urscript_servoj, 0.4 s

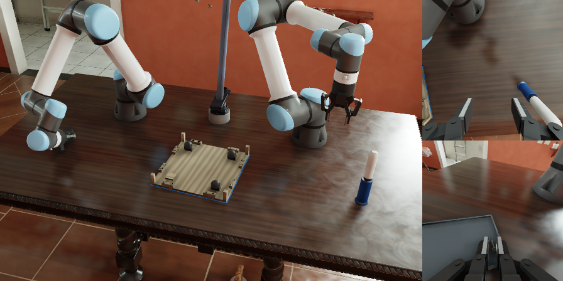R joints -29 28 114 89 124 -31, 355 -588 29, -85 -16 -50, -26 96 13, 11. L joints -46 -35 124 89 90 -51, 329 504 276, 0 0 -100, 9 100 0, 56. Camera 1724 401 1075, -80 -20 -56, -25 97 1
servoj([-0.5120, 0.4884, 1.9952, 1.5549, 2.1650, -0.5447]) # right
rq_move(223) # right
servoj([-0.8028, -0.6077, 2.1663, 1.5592, 1.5678, -0.8910]) # left
rq_move(89) # left

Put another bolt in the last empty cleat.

servoj([-0.5079, 0.4877, 2.0026, 1.5749, 2.1835, -0.5059]) # right
